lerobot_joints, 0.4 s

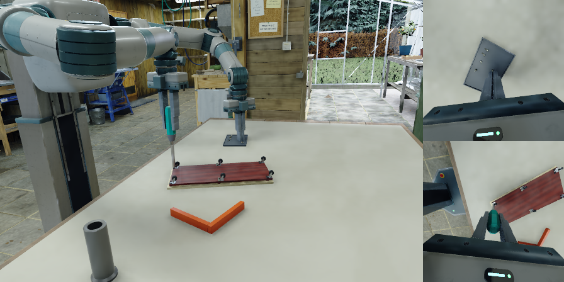R joints 80 28 -87 126 -98 95 24, 446 -75 922, -1 -1 -100, 96 -28 -1, 28. L joints 83 48 -111 102 -101 62 -168, 581 291 776, 3 -4 -100, 71 71 -1, 2. Torso joints 716. Base. Camera 882 -897 1156, -33 89 -30, 94 33 -5
{"right_j1.pos": 79.6, "right_j2.pos": 27.8, "right_j3.pos": -86.7, "right_j4.pos": 126.2, "right_j5.pos": -98.0, "right_j6.pos": 94.7, "right_j7.pos": 24.1, "right_grip.pos": 22, "left_j1.pos": 83.1, "left_j2.pos": 47.8, "left_j3.pos": -111.3, "left_j4.pos": 101.5, "left_j5.pos": -101.3, "left_j6.pos": 62.2, "left_j7.pos": -167.9, "left_grip.pos": 1, "t1.pos": 716.4, "forward.pos": 0.0, "left.pos": 0.0, "turn_left.pos": 0.0}

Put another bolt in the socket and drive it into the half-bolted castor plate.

{"right_j1.pos": 79.3, "right_j2.pos": 28.3, "right_j3.pos": -86.7, "right_j4.pos": 127.1, "right_j5.pos": -98.8, "right_j6.pos": 94.4, "right_j7.pos": 24.6, "right_grip.pos": 0, "left_j1.pos": 85.5, "left_j2.pos": 49.1, "left_j3.pos": -109.7, "left_j4.pos": 104.4, "left_j5.pos": -99.4, "left_j6.pos": 64.4, "left_j7.pos": -163.8, "left_grip.pos": 0, "t1.pos": 716.3, "forward.pos": 0.0, "left.pos": 0.1, "turn_left.pos": 0.0}
